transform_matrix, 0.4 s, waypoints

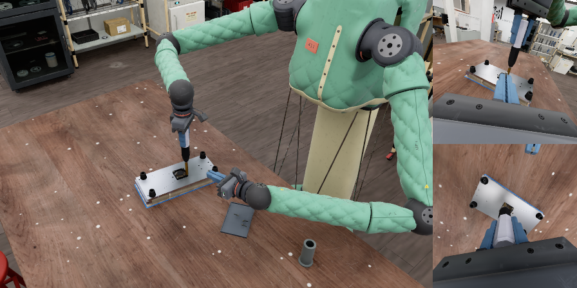R 691 -139 218, 0 0 -100, 81 59 0, 29. L 685 13 157, 21 -97 -13, -98 -21 0, 2. Base. Camera 1261 790 1061, -48 -62 -62, -79 61 0
right matrix: -0.589 0.808 -0.005 0.691 0.808 0.589 -0.002 -0.139 0.001 -0.005 -1.000 0.218; gripper: 0.029
left matrix: 0.026 -0.977 0.209 0.685 -0.127 -0.211 -0.969 0.013 0.992 -0.002 -0.129 0.157; gripper: 0.002
base: 0.000 0.000 0.000

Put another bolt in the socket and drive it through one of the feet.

right matrix: -0.589 0.808 -0.003 0.691 0.808 0.589 -0.002 -0.139 0.000 -0.003 -1.000 0.215; gripper: 0.019
left matrix: 0.024 -0.978 0.207 0.684 -0.124 -0.208 -0.970 0.012 0.992 -0.002 -0.126 0.155; gripper: 0.000
